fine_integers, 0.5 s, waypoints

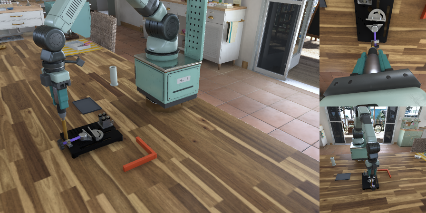R 518 84 193, 2 0 -100, -22 98 0, 34. Camera 705 935 613, -51 -71 -47, -81 58 1
51845,8446,19332,-3452,31032,35,3404

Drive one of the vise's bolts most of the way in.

51683,8563,19332,-3344,31163,96,0
